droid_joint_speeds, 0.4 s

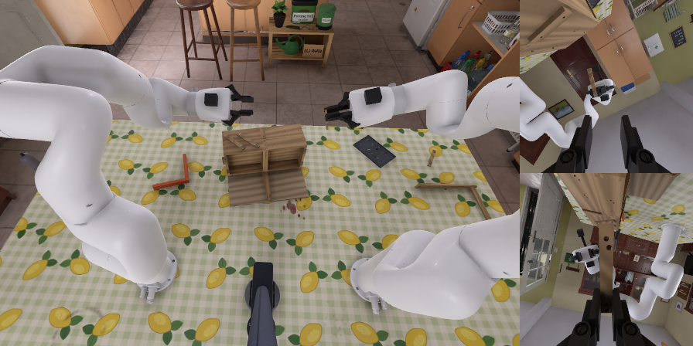R joints 44 -13 -53 133 62 82 41, 448 -188 313, -1 96 -30, -97 -9 -24, 12. L joints 19 13 -19 126 93 92 11, 508 73 278, 0 -100 -1, 86 0 50, 33. Camera -89 3 796, 55 2 -83, 4 -100 0

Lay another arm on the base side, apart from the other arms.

[0.27, 0.50, 0.10, -0.08, 0.85, 0.15, -0.62, 1.00, 0.00, 0.00, 0.00, 0.00, 0.00, 0.00, 0.00, 0.63]
